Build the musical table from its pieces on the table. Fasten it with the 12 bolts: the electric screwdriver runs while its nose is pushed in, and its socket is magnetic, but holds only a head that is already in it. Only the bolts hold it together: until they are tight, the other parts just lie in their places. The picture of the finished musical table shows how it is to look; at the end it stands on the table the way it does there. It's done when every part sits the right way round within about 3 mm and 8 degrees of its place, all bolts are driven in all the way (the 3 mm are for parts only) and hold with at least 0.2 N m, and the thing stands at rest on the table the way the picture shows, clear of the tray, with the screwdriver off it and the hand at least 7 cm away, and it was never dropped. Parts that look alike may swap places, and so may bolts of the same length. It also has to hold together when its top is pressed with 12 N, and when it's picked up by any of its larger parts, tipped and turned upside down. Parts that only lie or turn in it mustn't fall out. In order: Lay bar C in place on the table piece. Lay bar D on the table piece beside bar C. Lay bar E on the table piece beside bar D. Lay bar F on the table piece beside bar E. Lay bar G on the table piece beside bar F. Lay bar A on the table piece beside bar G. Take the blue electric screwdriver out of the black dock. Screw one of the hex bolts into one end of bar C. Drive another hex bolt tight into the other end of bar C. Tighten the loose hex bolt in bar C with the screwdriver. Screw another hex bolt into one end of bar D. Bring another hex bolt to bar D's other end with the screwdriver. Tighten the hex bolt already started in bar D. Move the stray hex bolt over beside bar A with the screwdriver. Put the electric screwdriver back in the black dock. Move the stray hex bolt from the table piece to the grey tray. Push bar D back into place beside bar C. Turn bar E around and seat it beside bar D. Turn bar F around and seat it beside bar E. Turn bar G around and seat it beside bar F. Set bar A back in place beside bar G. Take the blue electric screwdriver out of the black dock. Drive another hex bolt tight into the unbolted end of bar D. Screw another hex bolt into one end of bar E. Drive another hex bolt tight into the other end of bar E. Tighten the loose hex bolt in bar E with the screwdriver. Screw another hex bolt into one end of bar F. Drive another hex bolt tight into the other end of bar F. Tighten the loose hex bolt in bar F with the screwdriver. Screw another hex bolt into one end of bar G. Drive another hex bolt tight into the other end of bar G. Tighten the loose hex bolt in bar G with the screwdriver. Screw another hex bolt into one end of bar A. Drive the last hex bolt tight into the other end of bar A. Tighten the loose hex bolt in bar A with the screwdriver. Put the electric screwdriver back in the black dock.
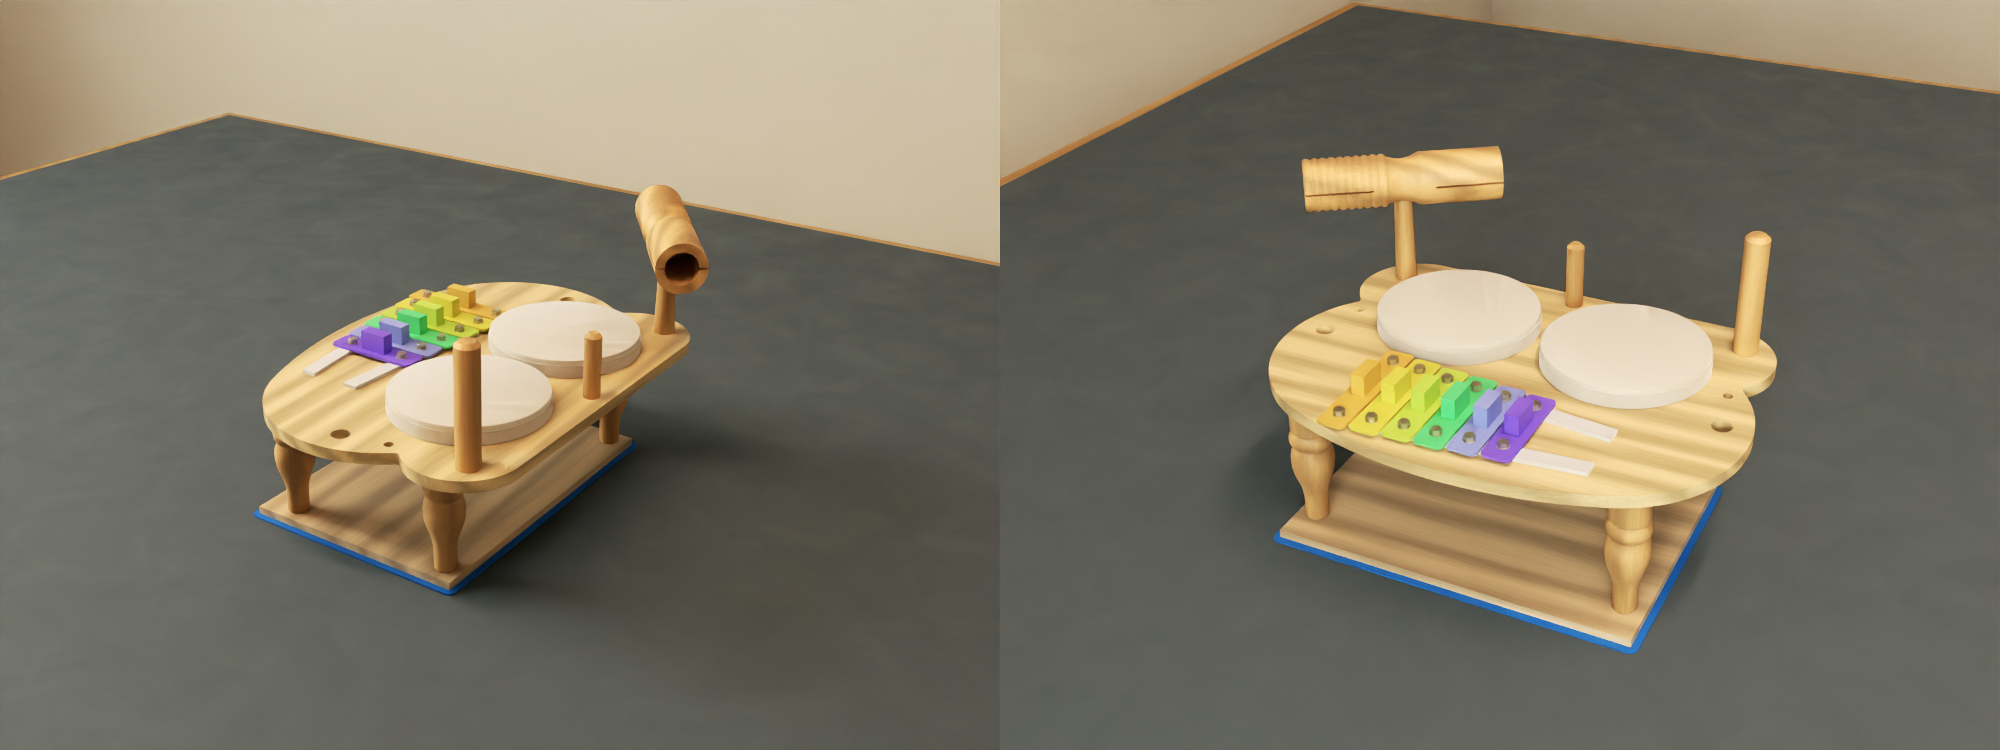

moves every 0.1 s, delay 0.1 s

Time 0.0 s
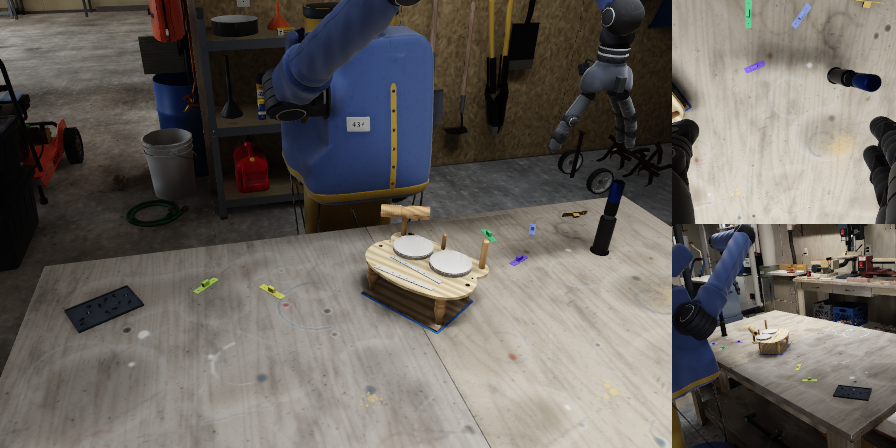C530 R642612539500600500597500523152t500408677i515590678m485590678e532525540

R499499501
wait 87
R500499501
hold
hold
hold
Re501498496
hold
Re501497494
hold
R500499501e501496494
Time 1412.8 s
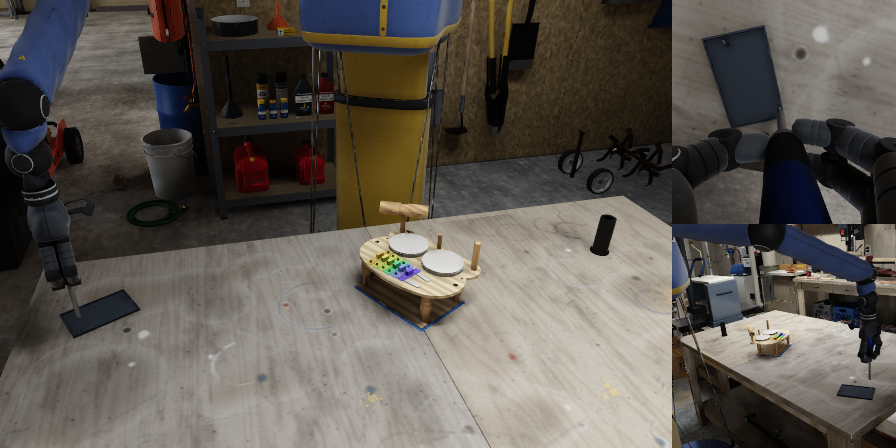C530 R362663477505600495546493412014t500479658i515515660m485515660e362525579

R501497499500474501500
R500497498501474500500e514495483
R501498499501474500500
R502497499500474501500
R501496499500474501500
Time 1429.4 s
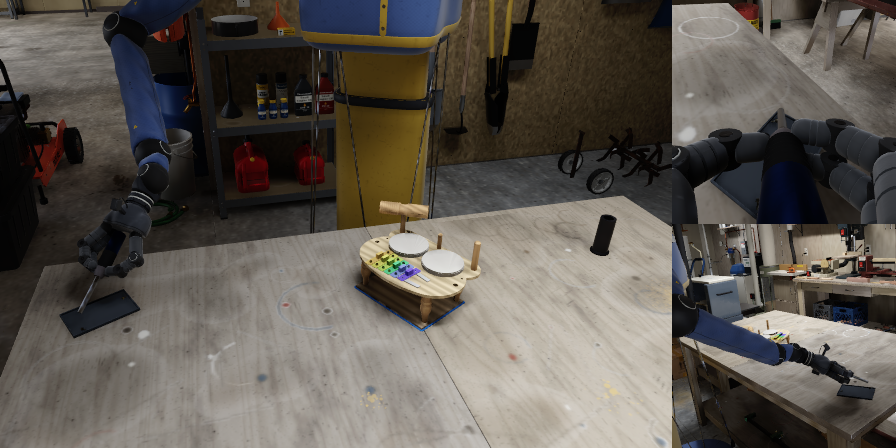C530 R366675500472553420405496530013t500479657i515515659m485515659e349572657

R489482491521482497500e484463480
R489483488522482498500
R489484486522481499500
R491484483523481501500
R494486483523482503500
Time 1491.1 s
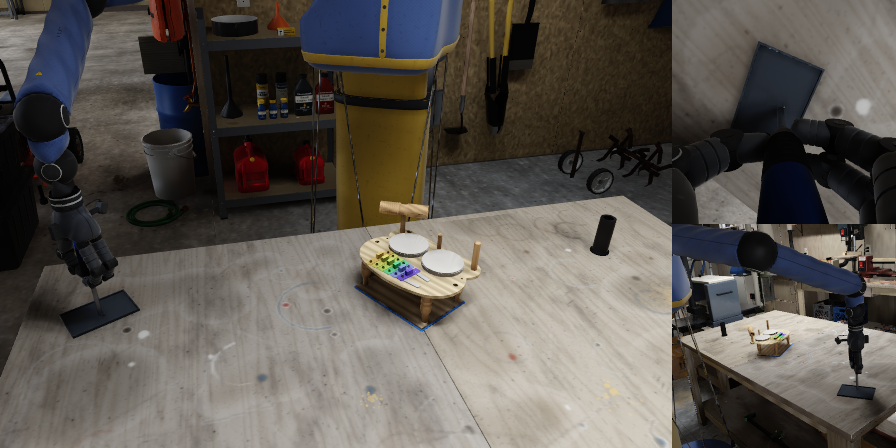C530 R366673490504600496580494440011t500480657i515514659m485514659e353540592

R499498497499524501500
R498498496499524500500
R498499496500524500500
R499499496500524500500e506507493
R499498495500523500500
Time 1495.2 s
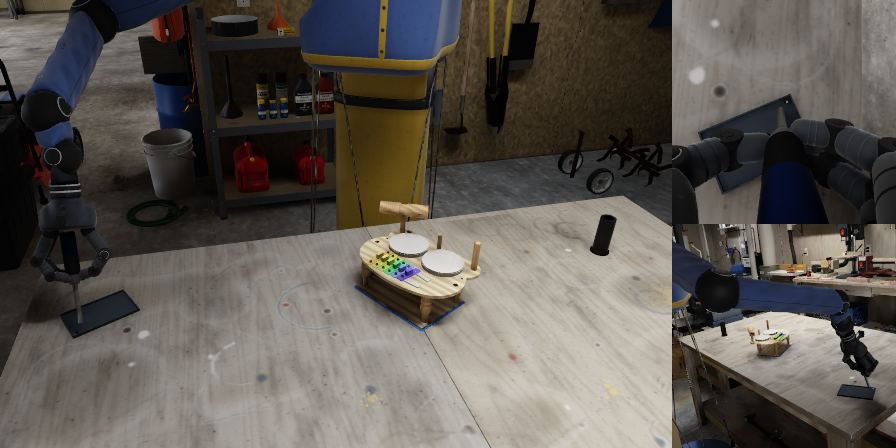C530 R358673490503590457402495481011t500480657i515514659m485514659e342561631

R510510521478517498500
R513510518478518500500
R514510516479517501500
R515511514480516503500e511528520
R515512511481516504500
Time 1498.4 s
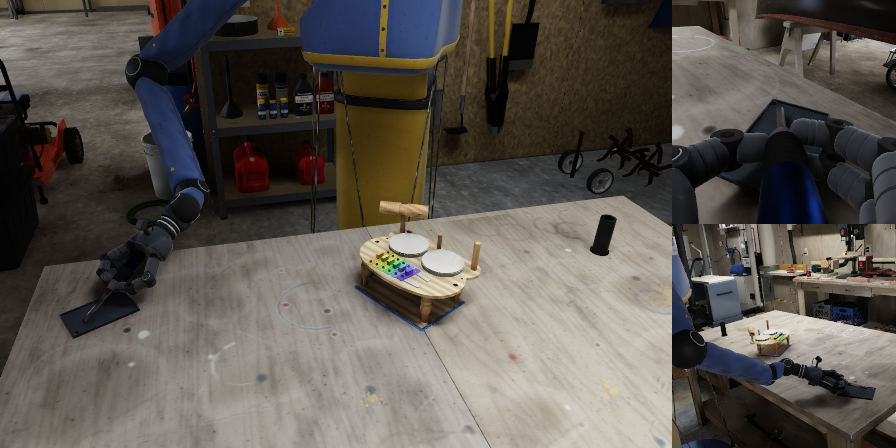C530 R371687502452535420414498551011t500481657i515514659m485513659e361603655

R500498495
R501499495
R501500495
R500500496
R500499496
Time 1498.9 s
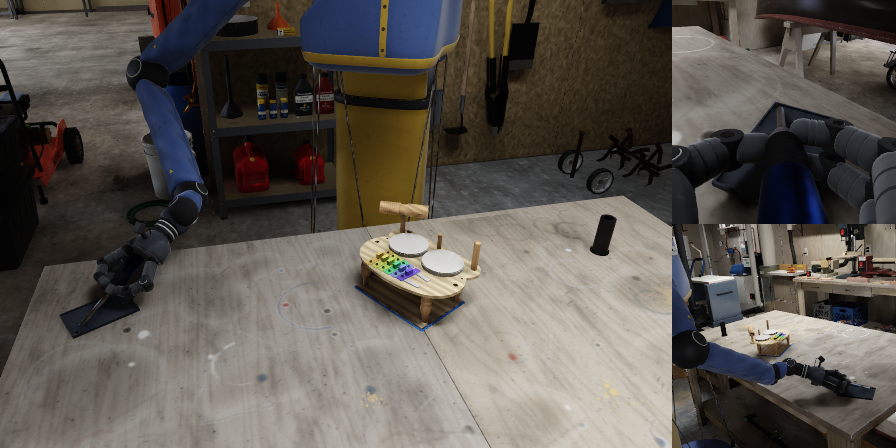C530 R370688499452535420414498551011t500481657i515514659m485513659e362604653

R501498497
Rt500514492
hold
R501498501
R502499501
R502500501
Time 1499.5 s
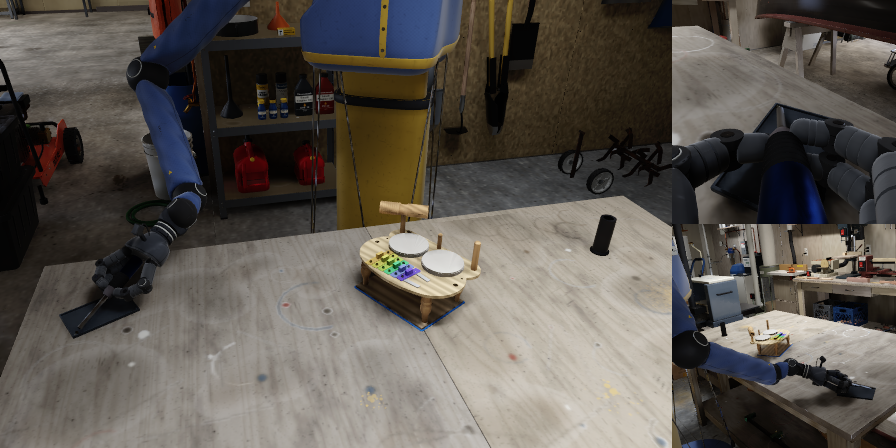C530 R370688498452535420414498551011t500481657i515514659m485513659e362604652

R502500500
R502500500
R501500501
hold
R500500501
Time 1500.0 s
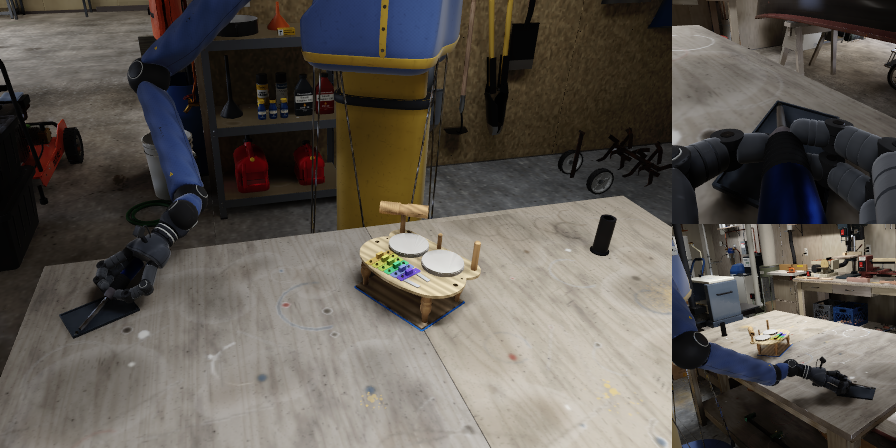C530 R370689498452535420414498551011t500481657i515514659m485513659e363605652

hold
R501500501m500488494
R501500501
R501500501
R501500500
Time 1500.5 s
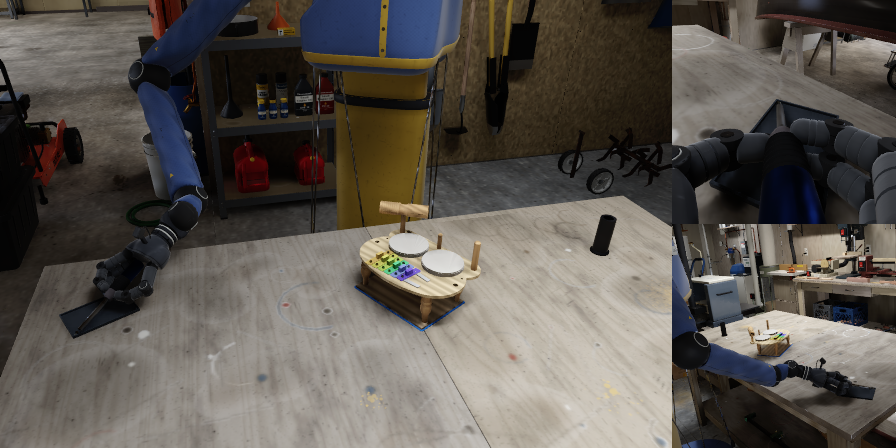C530 R370690498452534420414498551011t500481657i515514659m485513660e364605652

Rm500488493
R501497501
hold
hold
hold
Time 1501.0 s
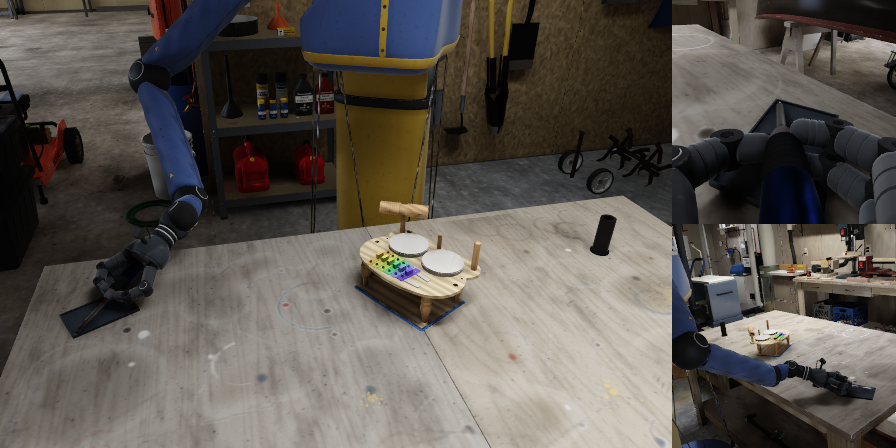C530 R370690498452535420414498551011t500481657i515514659m485513660e364605652

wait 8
Ri500488494
Rm500488492
hold
hold
hold
hold
R501499499
R500499498501500499500
R499499498
R499499497501500500500
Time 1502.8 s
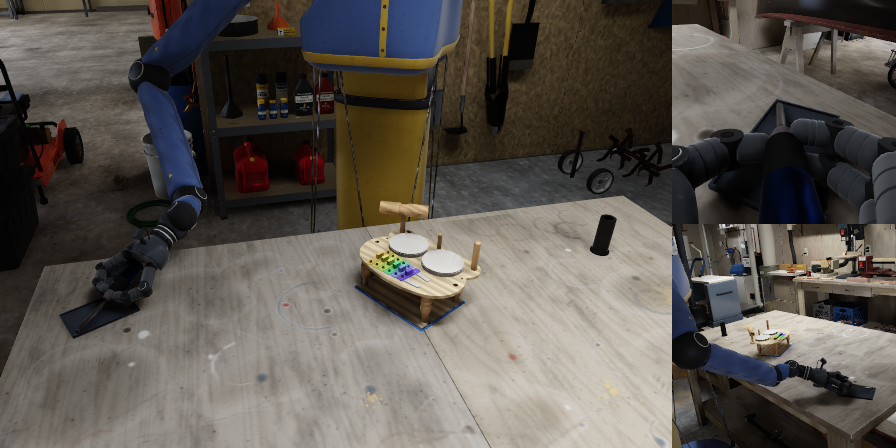C530 R370690497452535420414499551011t500481657i515514659m485513659e364605652

hold
R501499499
R501499499m500487492
R502499498
R503499498
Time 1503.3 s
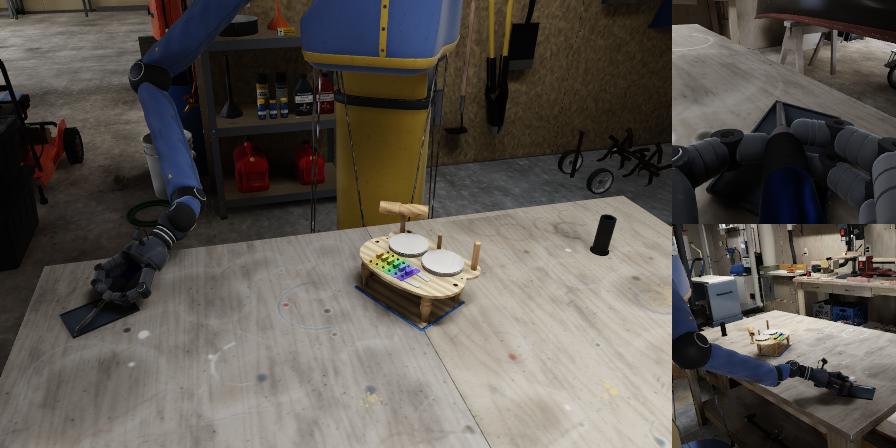C530 R369690496452535420414498551011t500481657i515514658m485513659e364606651

R503499497
R503499497t500514493
R503498497
hold
R500498498
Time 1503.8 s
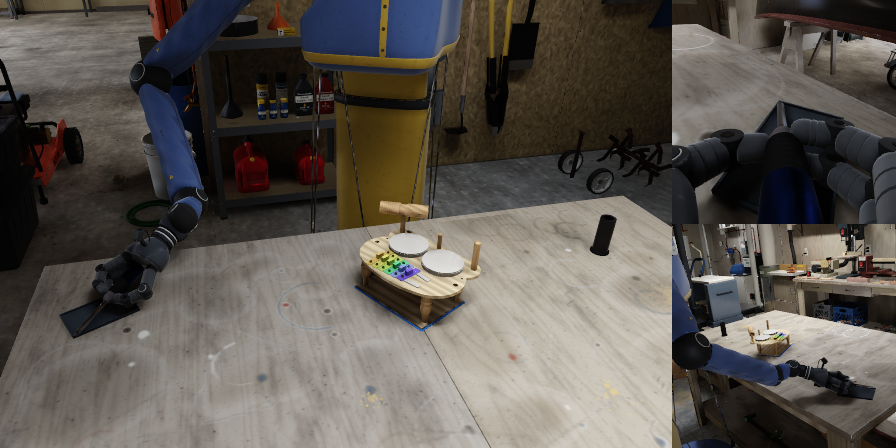C530 R370690496451535420414498551011t500481657i515514658m485513659e365606651

R499499497
R499499496
R499499496i500488495
R499499497
hold
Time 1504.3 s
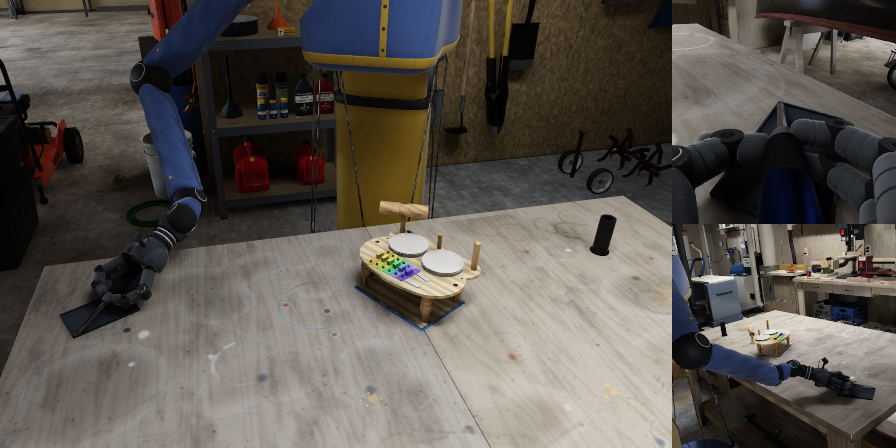C530 R370690495451535420414498551011t500481657i515514658m485513659e365606650

hold
hold
Rm500487492
hold
hold
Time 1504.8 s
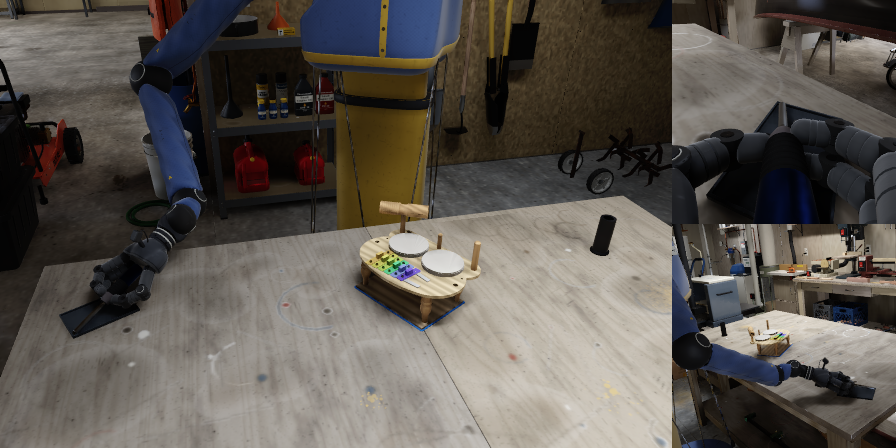C530 R369691495451535420414498552011t500481657i515515658m485513659e365607650

hold
hold
R501498499
R502498500
R502498501
R503497503
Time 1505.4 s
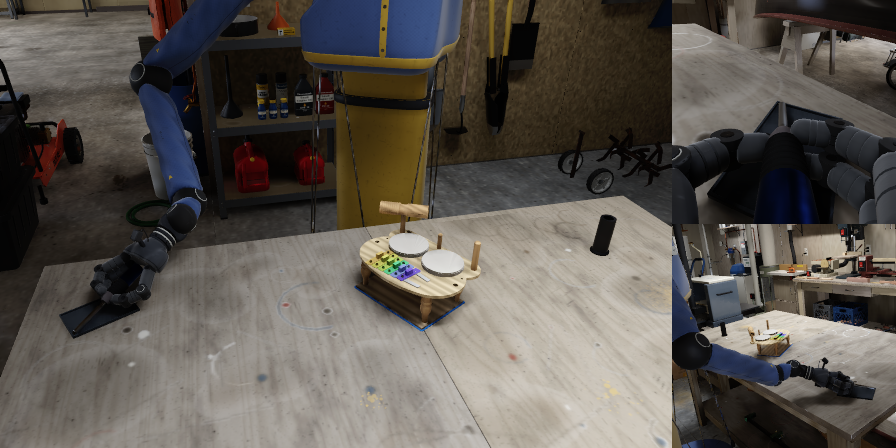C530 R369690495451535420414498552011t500480657i515514658m485513659e365606650

R503494510m500487491
R503491518e490491512
R501491518
R500493511
R501496505
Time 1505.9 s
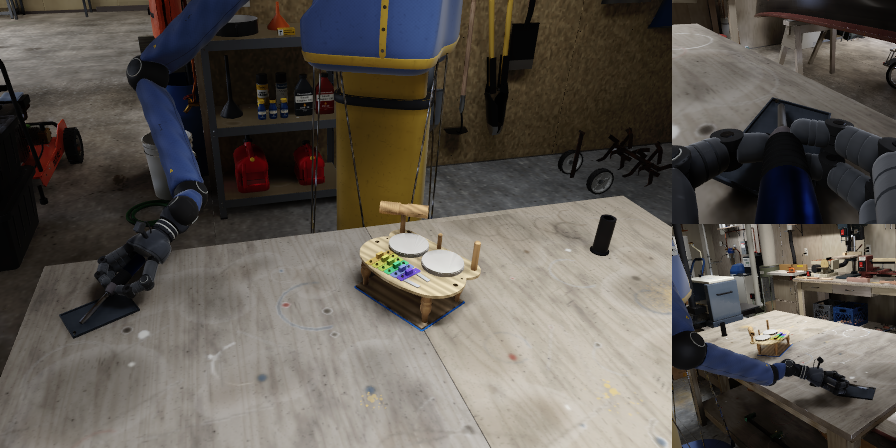C530 R370688502452536420414498551011t500480657i515514659m485513659e362604655

R501497501
hold
hold
hold
hold
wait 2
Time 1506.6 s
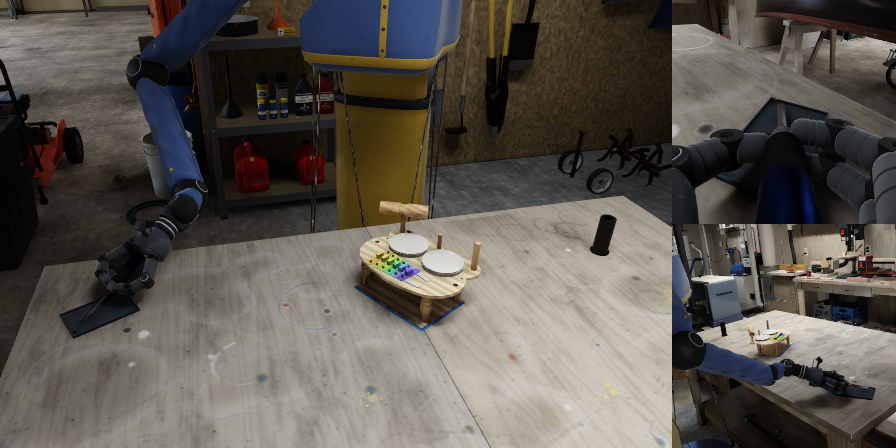C530 R370688502452535420414498551011t500480657i515514659m485513659e361603656

Rt500515492
hold
hold
hold
Ri500489495
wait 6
R501494501
R499486500501499500500
R496480499503496498500
R493480498508492496500e472462510
R490482499513487495500e464448509
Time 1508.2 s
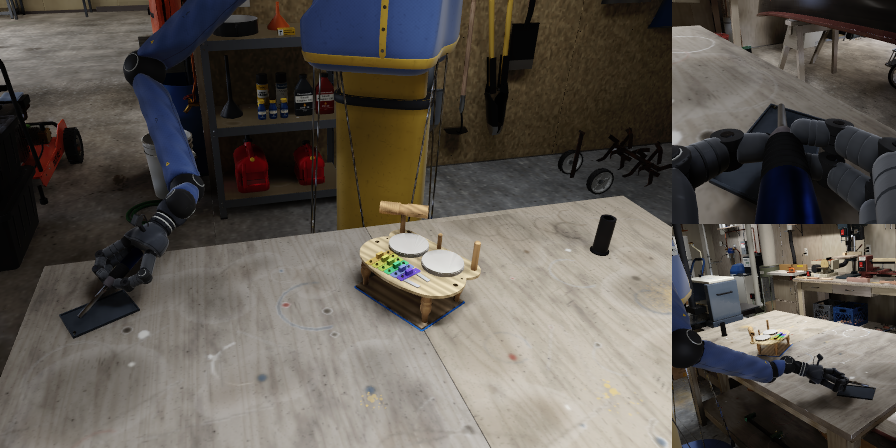C530 R369683502456539419412498547011t500481657i515514659m485513659e355595658

R488482499516485494500e464443506
R488483499517485494500
R488483497518484495500
R488484495519484496500
R488484492520484497500
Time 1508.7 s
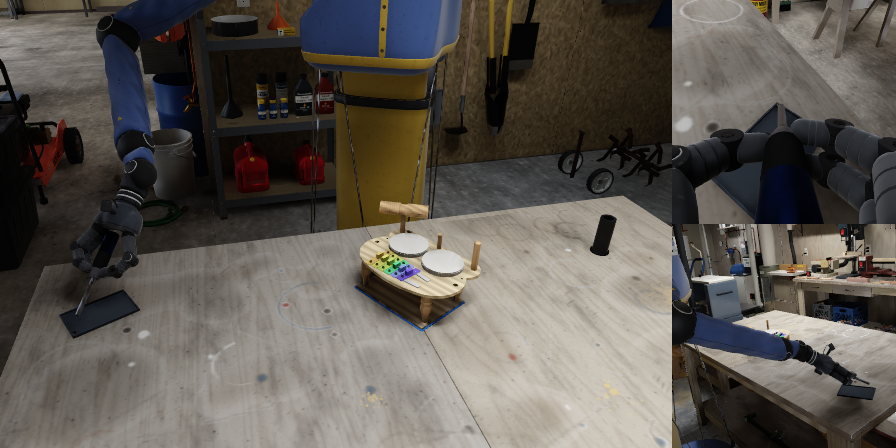C530 R363676500478561424403496525011t500481657i515514659m485513659e343575660

R487484489521483498500e493475469
R489485488521483499500
R490485486521483500500
R492486484521483501500
R495487483521484503500
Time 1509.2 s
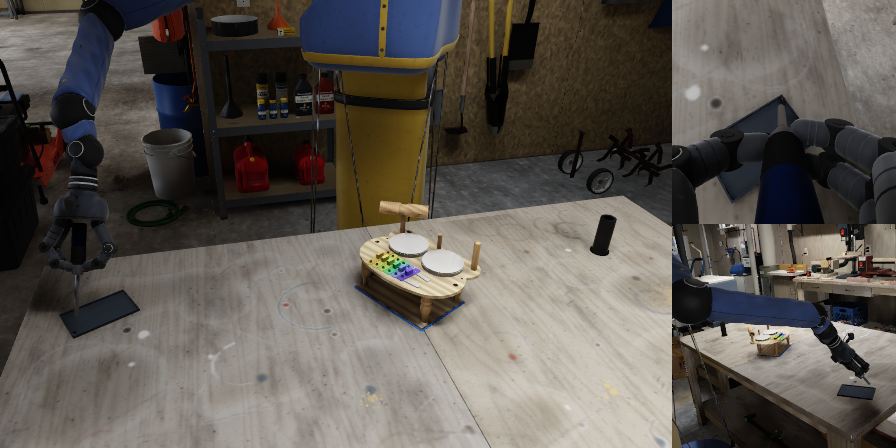C530 R357670494499584446400494492011t500481657i515514659m485513659e340564644

R498489482521483504500
R501490483520483505500
R503490484519484507500e526485425
R505491484519484509500
R506492484518483510500e537481423
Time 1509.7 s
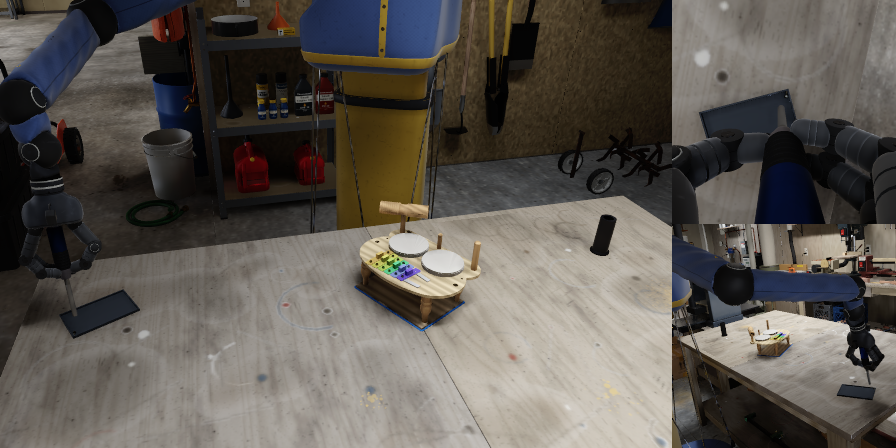C530 R356666486504598479408495460011t500481657i515514659m485513659e348558611

R508495485517483510500e539478427
R505494489511483508500e530478447
R501493495505483504500
R497495498502487502500
R497502497501493501500
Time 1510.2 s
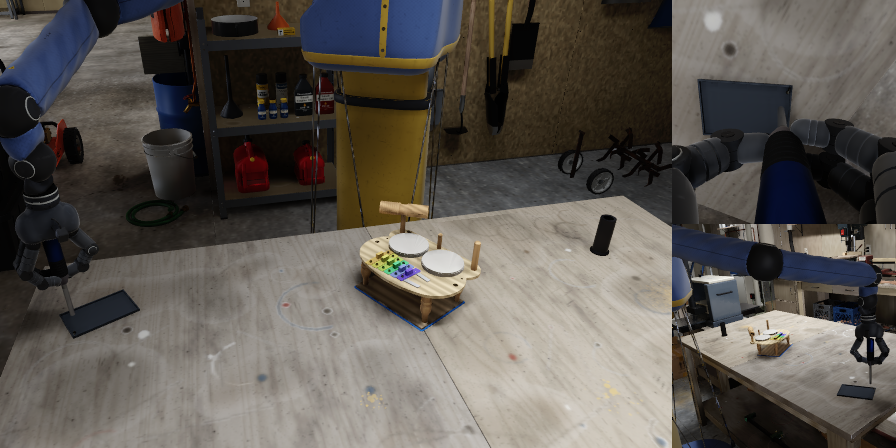C530 R357664480494600501428496430011t500481657i515514659m485513659e362547583

R498501496
hold
hold
hold
hold
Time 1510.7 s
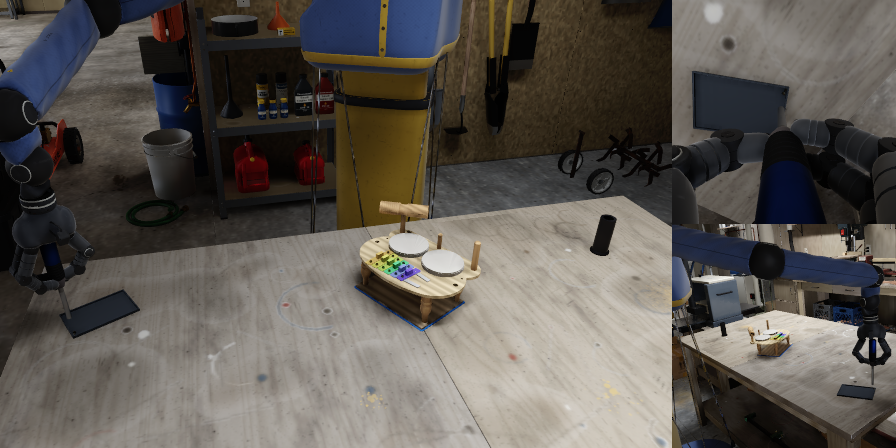C530 R356666478493600501431496428011t500481657i515514659m485513659e363547582

hold
hold
hold
hold
Rm500487492
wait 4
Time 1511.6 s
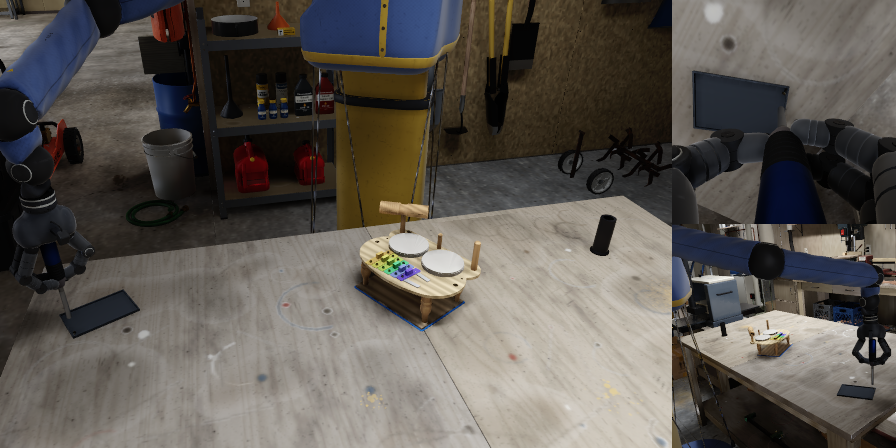C530 R356666478493600501431496428011t500481657i515514659m485513659e363547582

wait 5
R502495500500499500500
R501490499500497500500
R500487499500492499500
R501491499500485499500
R501496500499479499500e500495497
R500498500499476499500
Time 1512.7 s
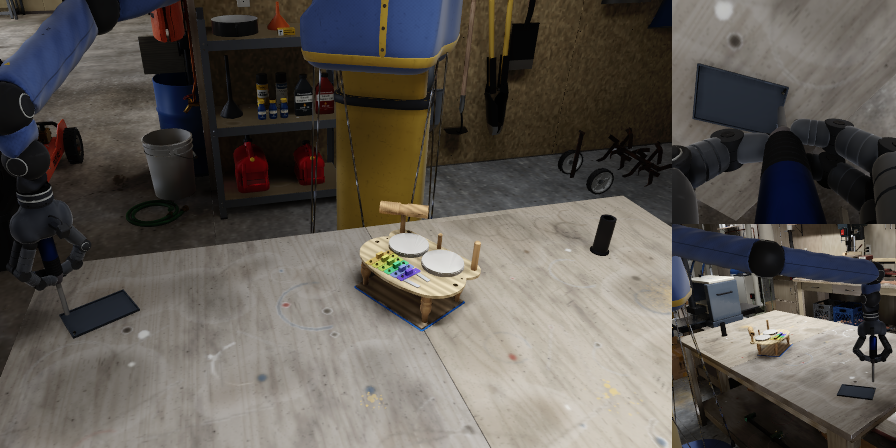C530 R356662478494600500441497419011t500481657i515514659m485513659e362545582

R499498500499475498500
R499498501499475498500
R500498500499475499500
R501498500499478499500
R502500499499484499500
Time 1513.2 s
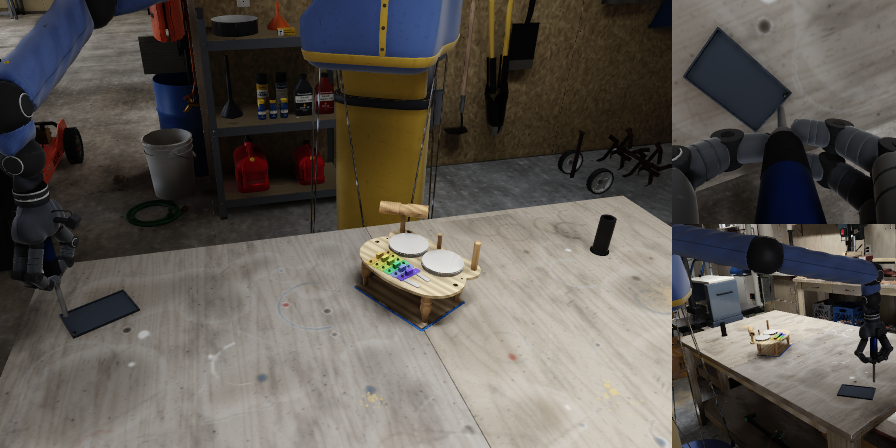C530 R355663477498600497484496401011t500481657i515514659m485513659e360542583

R500504497500491500500
R500505497500496500500
R501502498
hold
hold
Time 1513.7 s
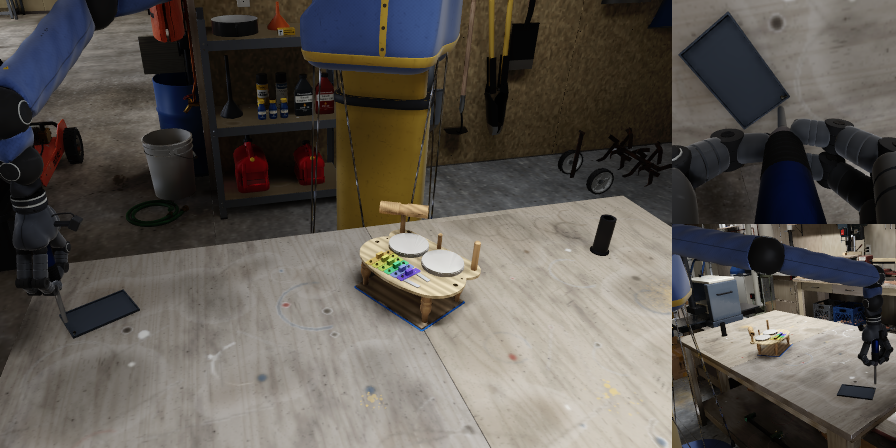C530 R355666475499600496501496400011t500481657i515514659m485513659e361543582

hold
hold
R502497501500499500500
hold
hold
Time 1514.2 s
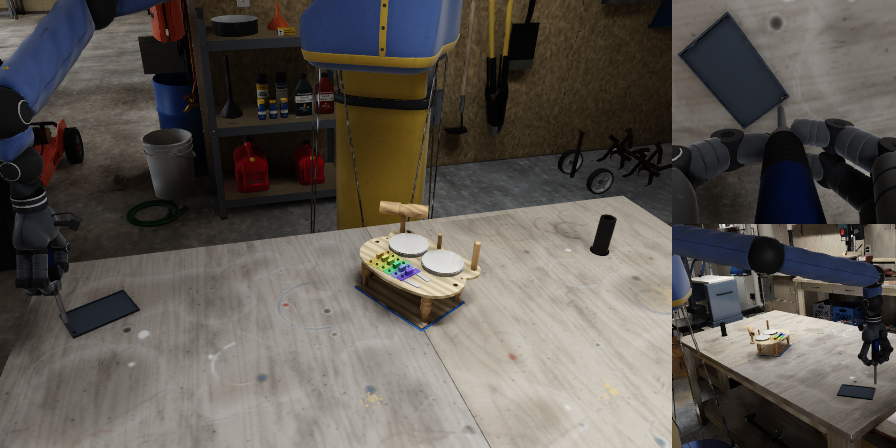C530 R355666475499600496502496400011t500481657i515514659m485513659e361543582

hold
hold
Rt500515491
hold
hold
Rm500487493
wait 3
R502498501
R504503500
R507508500
R508509500
R507507500e507505492
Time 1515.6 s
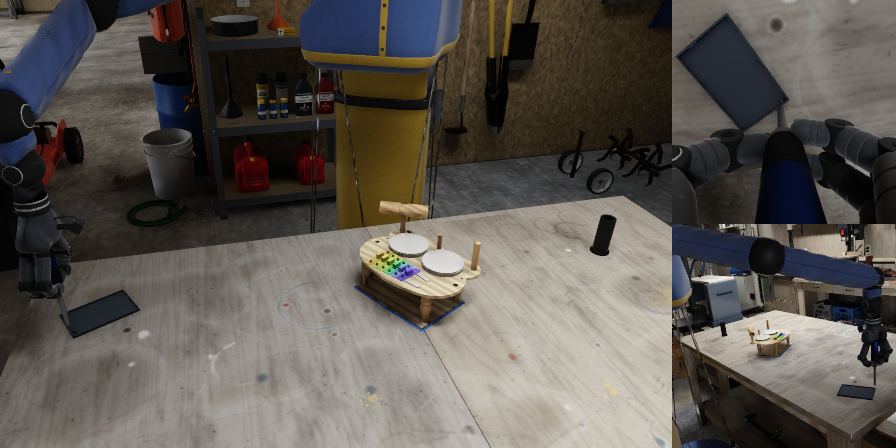C530 R356668475499600496502496400011t500481657i515514659m485513659e362544581

hold
R502498501
hold
hold
hold
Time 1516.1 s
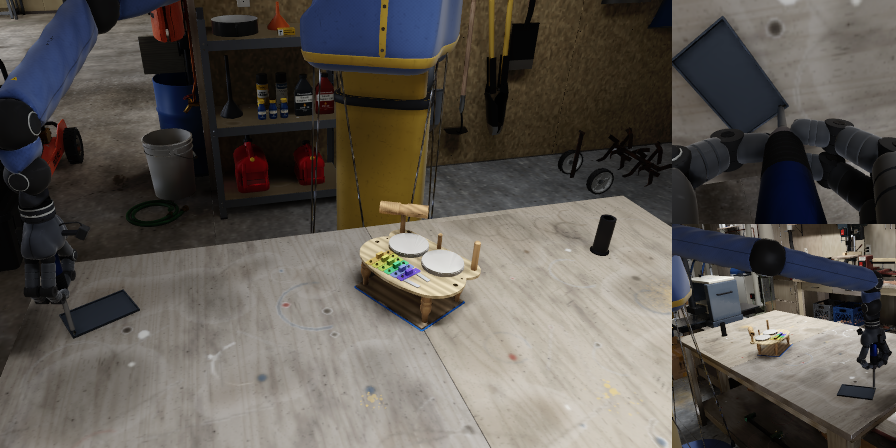C530 R357671475499600496502496400011t500481657i515514659m485513659e363545581

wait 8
Rm500488493
hold
hold
R502498501
R502500501
R501500502
R501499502
R501499501
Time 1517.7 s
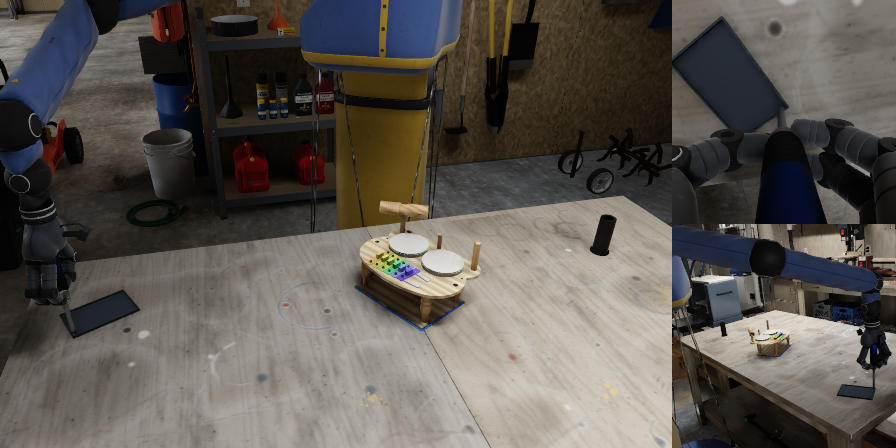C530 R358671475499600496502496400011t500481657i515514659m485513659e363545581

R502499501
R502499501
R501500501
R501500501
R501500501
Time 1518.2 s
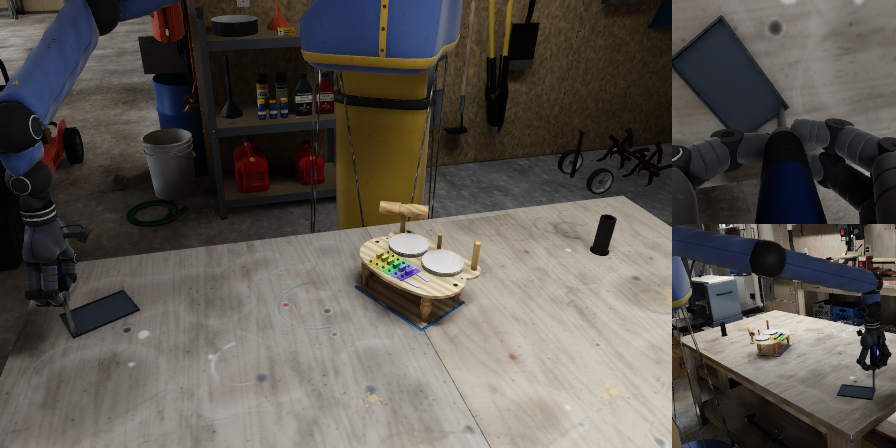C530 R358672475499600496502496400011t500481657i515514659m485513659e363546580

R501497501
hold
hold
hold
hold
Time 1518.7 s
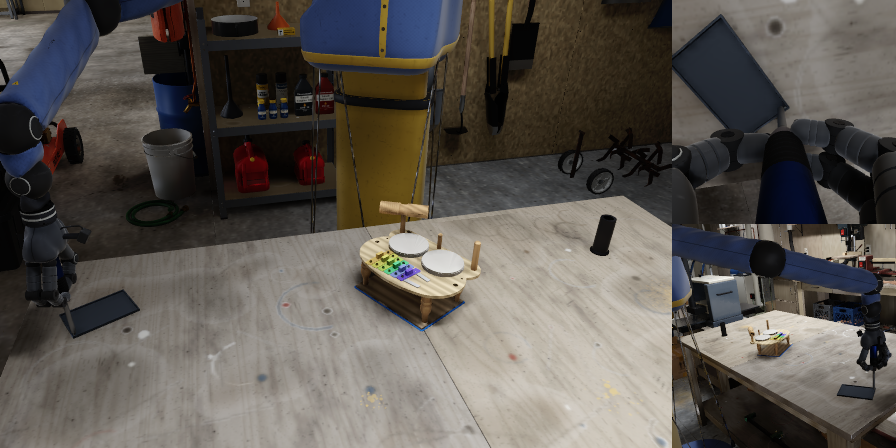C530 R357673475499600496502496400011t500481657i515514659m485513659e363546580

hold
hold
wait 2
R501499501i500488495
R502499502
R503498505
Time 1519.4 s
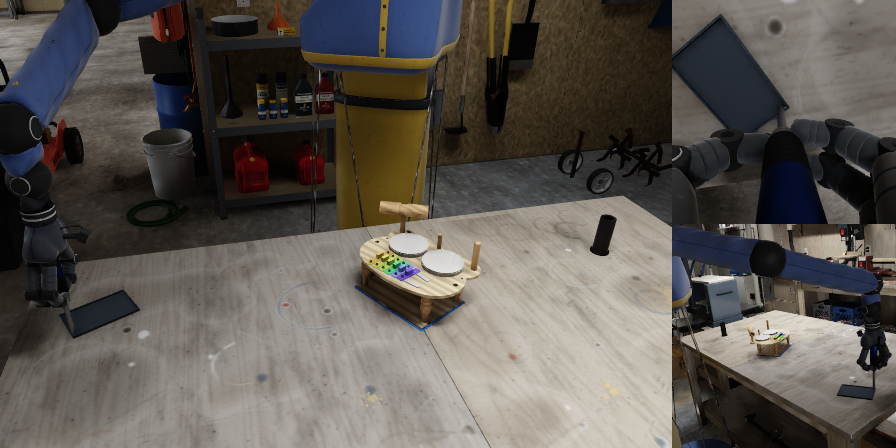C530 R357673475499600496502496400011t500481657i515514659m485513659e363546580

R503498508500502500500
R505499510500504500500
R505499509500509500500
R504499506500517500500
R503499503500522500500
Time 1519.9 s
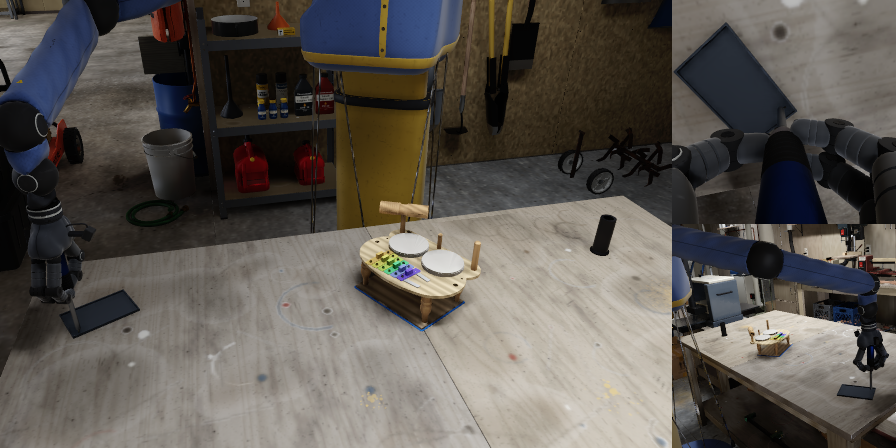C530 R359673478499600496494496400011t500481657i515514659m485513659e361547584

R504499502500524500500
R504499502500525500500
R503499502500525500500
R503499501500525500500e508506493
R503499500500524500500
